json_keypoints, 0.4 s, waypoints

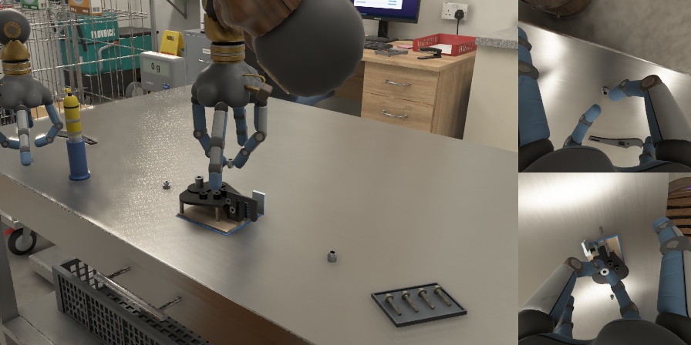R 552 -115 130, 0 -2 -100, -50 86 -2, 11, tips 0 -15 179, 116 0 177, 0 16 179, -116 0 177. L 466 470 38, 0 0 -100, -86 50 0, 27, tips 0 24 163, 146 0 158, 0 -23 162, -146 0 157. Base. Camera -150 -767 488, 71 59 -37, 64 -77 1
{"right": {"points": [552.3, -112.8, 249.5, 559.9, -128.8, 129.8, 544.2, -101.7, 129.3], "thumb": [0.0, -15.1, 178.9], "index": [115.7, -0.1, 176.9], "middle": [0.0, 15.8, 179.1], "ring": [-115.9, -0.1, 177.1]}, "left": {"points": [466.8, 469.6, 157.9, 446.0, 481.7, 38.0, 486.9, 457.8, 37.9], "thumb": [0.0, 23.6, 162.9], "index": [146.0, 0.0, 157.6], "middle": [0.0, -23.3, 162.4], "ring": [-146.2, 0.0, 157.4]}, "base": [0.0, 0.0, 0.000]}

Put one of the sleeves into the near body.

{"right": {"points": [566.5, -80.5, 216.9, 573.9, -90.5, 97.2, 562.9, -73.7, 96.8], "thumb": [0.0, -8.6, 175.4], "index": [115.6, -0.1, 176.9], "middle": [0.0, 6.7, 174.6]}, "left": {"points": [466.5, 469.6, 158.0, 445.8, 481.3, 38.0, 487.0, 457.7, 38.0], "index": [145.4, 0.0, 158.1], "middle": [0.0, -23.7, 162.5], "ring": [-146.4, 0.0, 157.4]}, "base": [0.7, 0.4, 0.000]}
